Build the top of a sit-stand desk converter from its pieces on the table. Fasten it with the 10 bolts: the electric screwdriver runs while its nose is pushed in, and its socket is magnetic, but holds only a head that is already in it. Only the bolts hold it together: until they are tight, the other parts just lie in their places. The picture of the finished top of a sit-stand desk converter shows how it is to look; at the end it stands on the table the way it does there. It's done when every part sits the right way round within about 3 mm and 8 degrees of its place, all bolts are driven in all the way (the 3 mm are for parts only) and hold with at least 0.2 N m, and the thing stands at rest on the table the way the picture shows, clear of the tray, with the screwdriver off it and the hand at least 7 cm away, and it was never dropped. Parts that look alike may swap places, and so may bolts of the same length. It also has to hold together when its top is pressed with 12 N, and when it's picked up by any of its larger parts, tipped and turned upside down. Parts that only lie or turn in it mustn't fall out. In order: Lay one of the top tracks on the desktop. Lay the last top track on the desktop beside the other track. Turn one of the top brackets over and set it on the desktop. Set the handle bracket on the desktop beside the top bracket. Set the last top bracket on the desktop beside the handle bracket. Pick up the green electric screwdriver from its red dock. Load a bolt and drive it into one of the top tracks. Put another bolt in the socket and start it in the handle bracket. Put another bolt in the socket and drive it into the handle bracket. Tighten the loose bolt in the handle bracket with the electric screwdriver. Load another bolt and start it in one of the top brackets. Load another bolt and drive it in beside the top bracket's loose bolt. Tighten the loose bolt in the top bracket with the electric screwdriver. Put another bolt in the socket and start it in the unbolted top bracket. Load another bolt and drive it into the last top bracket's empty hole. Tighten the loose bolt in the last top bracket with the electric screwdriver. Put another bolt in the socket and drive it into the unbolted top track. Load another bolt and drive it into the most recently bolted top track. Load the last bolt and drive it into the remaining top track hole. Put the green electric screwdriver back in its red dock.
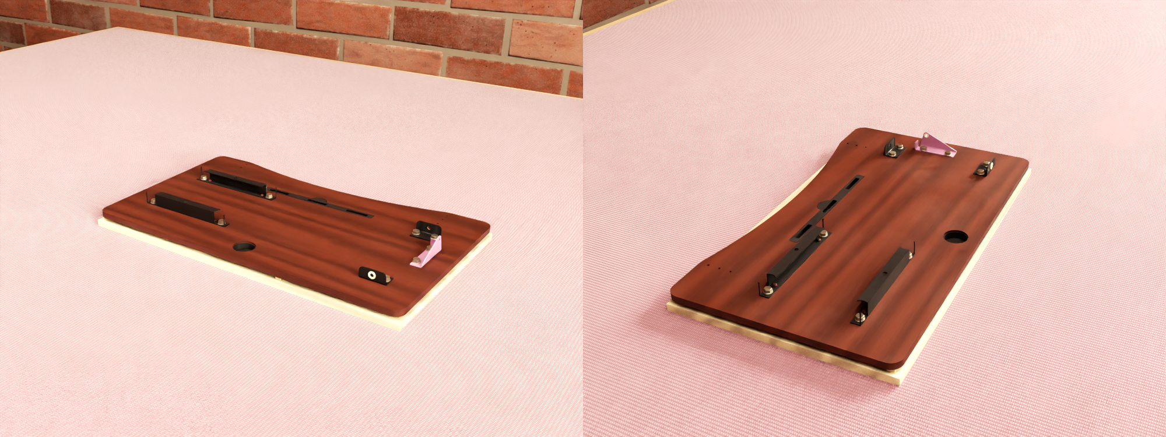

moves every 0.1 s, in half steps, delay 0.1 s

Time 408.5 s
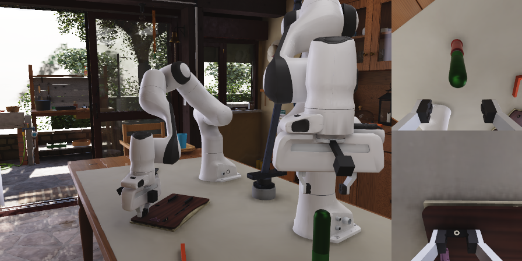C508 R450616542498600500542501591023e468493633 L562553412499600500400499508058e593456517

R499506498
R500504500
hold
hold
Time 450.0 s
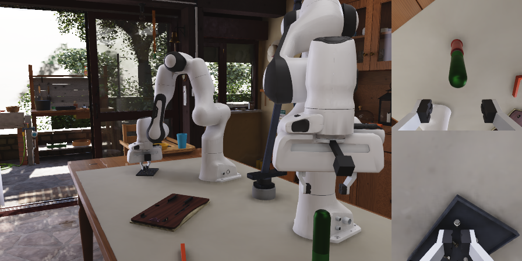C508 R425619719499600500587501549009e478472705 L562553412499600500400499508058e593456517

R500504500
R500504500
R500504500
R500506500
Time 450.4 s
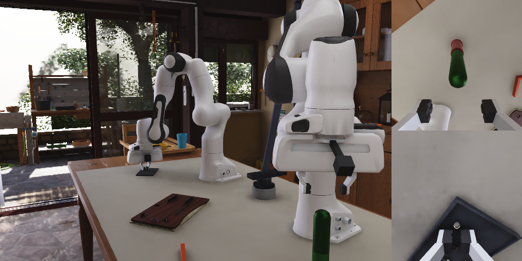C508 R425620719499600500587501549009e478472705 L562553412499600500400499508058e593456517

hold
R500504500
R500504500
hold
R500504500
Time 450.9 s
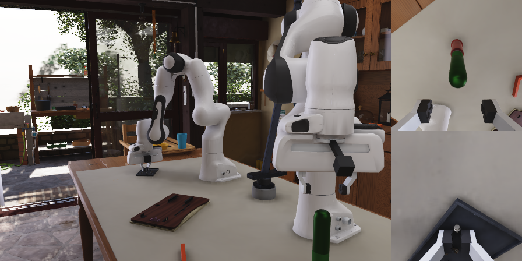C508 R425620719499600500587501549010e477473705 L562553412499600500400499508058e593456517

hold
hold
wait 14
R500502500
R500498500
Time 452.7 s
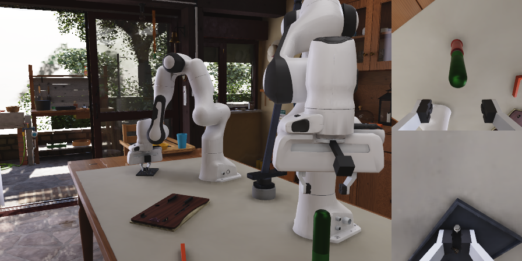C508 R425620719499600500587501549009e477473705 L562553412499600500400499508058e593456517

hold
hold
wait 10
R500498500
hold
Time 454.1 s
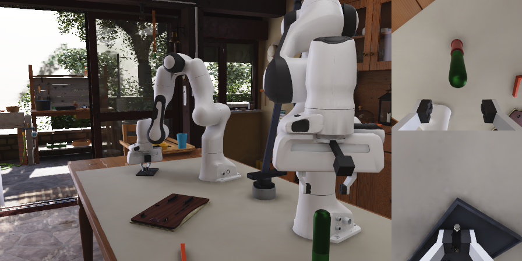C508 R425620719499600500587501549009e477473705 L562553412499600500400499508058e593456517

hold
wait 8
R500500500500500500491
hold
hold
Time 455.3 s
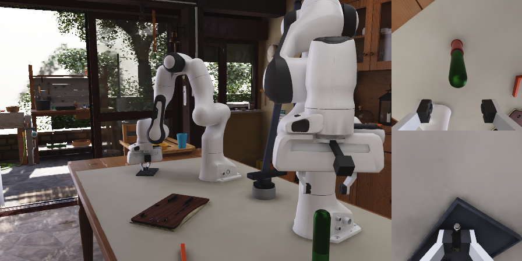C508 R425620719499600500587501549003e477473705 L562553412499600500400499508058e593456517

hold
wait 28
L500502500
L498518501
L497538502
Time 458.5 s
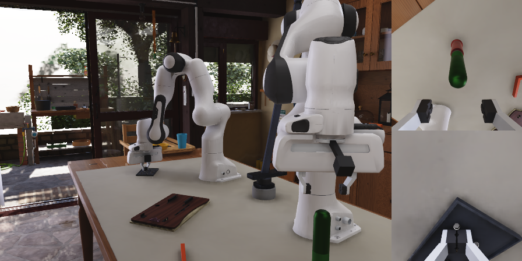C508 R425620719499600500587501549002e477473705 L562553412499600500400499507058e593456517

L498552504
L499552503
L498548501
L500544500
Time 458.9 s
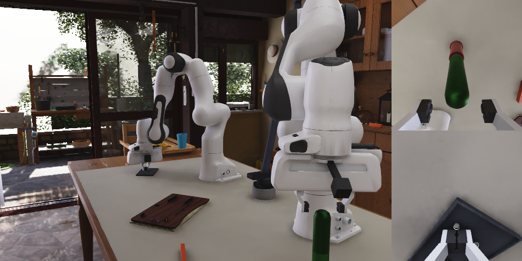C508 R425620719499600500587501549002e477473705 L561565412499600500400499507058e592456511

L500540500
L502534499
L500522500
hold
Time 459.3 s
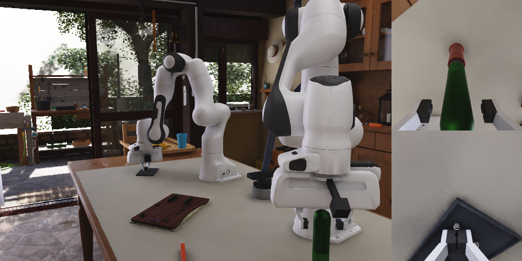C508 R425620719499600500587501549002e477473705 L562572412499600501400499508058e591457506

L500500500
hold
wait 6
L500500500499500498460
L500500500499500498460
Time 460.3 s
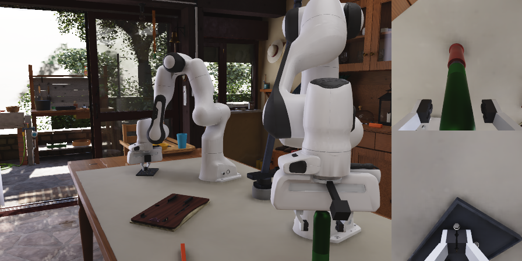C508 R425620719499600500587501549002e477473705 L562572412500600500400500508058e591457506

L500500500500500500460
L500500500500500500460
L500500500500500500467
hold
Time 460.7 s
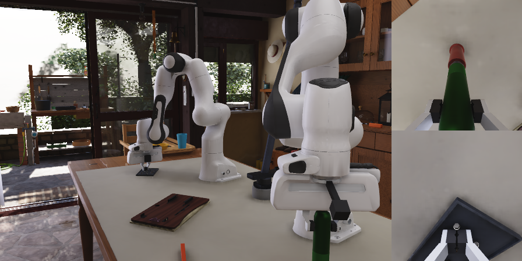C508 R425620719499600500587501549002e477473705 L562572412500600500400500507033e591457506

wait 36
R500494500 L500496500
R500472500 L500482500
R501446497500502500500 L500462500
R503428483501508497500 L499442498
R508428466499514491500 L500430500
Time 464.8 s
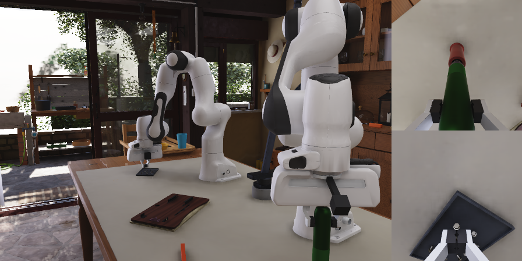C508 R425612718499600500588501548002e486466700 L562567412500600500400500507033e592456511

R516448444499522484500 L500412500
R522472428500528481500 L502398499
R524484420503530479500 L501392497e502502547
R522486421503530479500 L496400508502502499500
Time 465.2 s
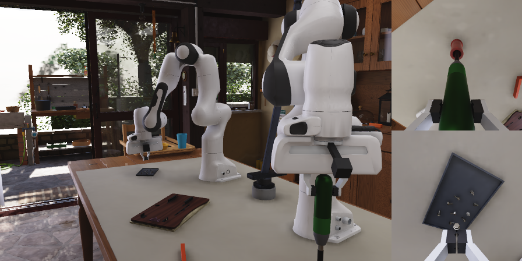C508 R429603706509600500595491531002e494461689 L562549412500600500400500507033e594456521

R522488421503530479500 L477436541500510500500
R524490420503530479500 L460472574500518500500
R524492420505530478500 L451494592500522500500
R522494421506530480500 L450496595500522500500
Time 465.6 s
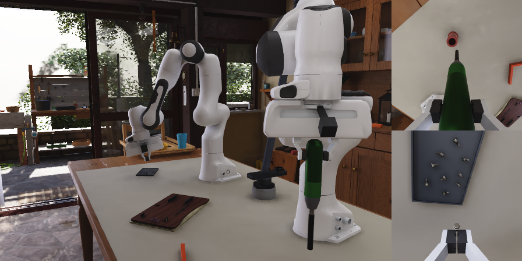C508 R433600692522598500597478511002e496460684 L557538420499600500401500514033e595457531

R522494421507530478500 L450498595500522500500
R524496420507530478500 L450498595502524499500e524522561
R524498420510528479500 L450498595503524501500
R522500421510528479500 L452498594501524502500
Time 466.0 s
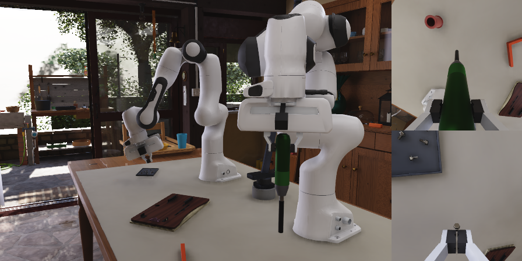C508 R439599673538592498591462484002e494460679 L545538443500600500406500533033e602463548

R522500421510528479500 L452498594501522502500
R525500421512528478500 L450500595500522500500
R525498421513526480500 L450500595500524500500e534522530
R525498421515526478500e468512499 L450498595502524499500
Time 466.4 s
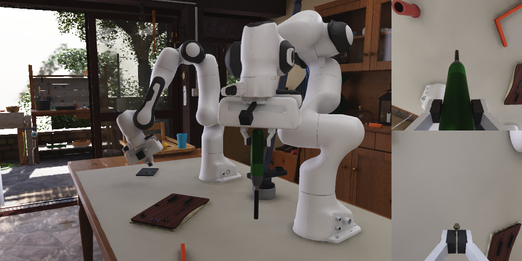C508 R444599658550587497580452465002e490461678 L536538461499600499411500546033e608467555

R522498421515526478500 L449496593503522501500
R522500421515526478500 L449496593501522502500
R522500421517524479500 L449498593501524502500
R521502419519524478500 L450498595500524500500
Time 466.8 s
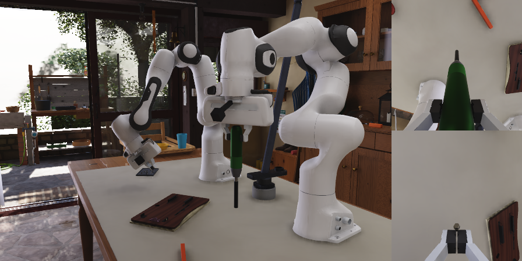C508 R449598641562578496564447444002e484464677 L525538481499600500421500561033e616471559

R521500419519522478500 L450500595500524500500e517502496
R522500421519522478500 L450498595501524502500
R522498421520520480500 L450498595503524501500
R522500421520520480500 L448496596503522501500
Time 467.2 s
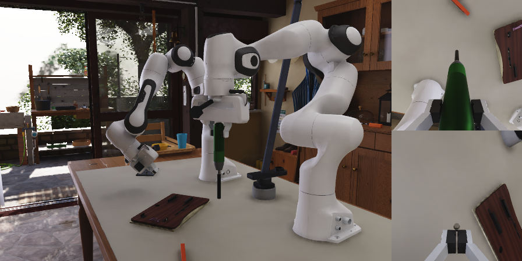C508 R454598622574567495541449424002e472471673 L514538503499600500434500575033e620471557

R523500422522520478500e456536484 L448496596500522500500e491488487
R523498422522520478500 L448496596501524502500
R523496422522518478500 L448498596501524502500
R522496421523516477500 L448498596501524502500
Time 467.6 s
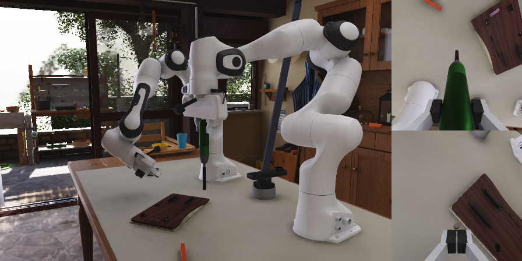C508 R459598605583556494522459412002e464479668 L503538524499600500448500585033e617468553

R521496424523516477500 L448498596501524502500e466484484
R521496424525516479500 L450496595501522502500
R521496424526514478500 L450498595501522502500
R521496424526512478500 L449500593503524501500
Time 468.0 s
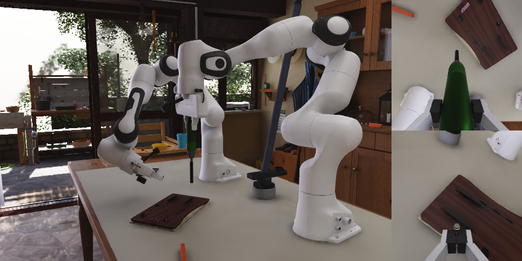C508 R464597588590543494505475403002e457488660 L493538544499600499463500593033e610464550

R521496424526512478500 L450500591503524501500
R527496425525512479500 L454500586501520502500e441486476
R539502436520510482500 L465508566501514502500
R549508451516506487500 L477514541503510501500
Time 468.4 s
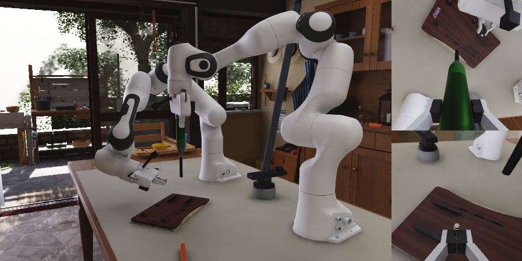C508 R470596571595530493494495400002e454497652 L483539563499600499478501598033e598461544

R551512471 L488510518
R544510487502502499500
R525506498
hold
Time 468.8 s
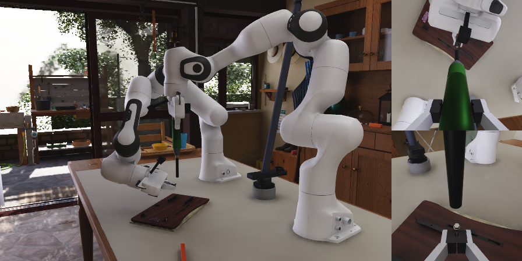C508 R480598566596526493492500400002e455498649 L481541566499600500481499598033e595460543

R498500501500500500500 L498498501
hold
hold
hold
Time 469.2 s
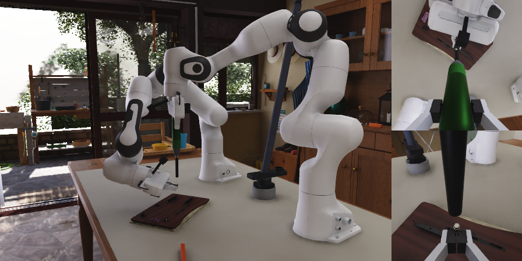C508 R480598566596526493492500400002e455498649 L480541566499600500481499598033e595460542

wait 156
R500494500
R498484501
R497478502
R497478502
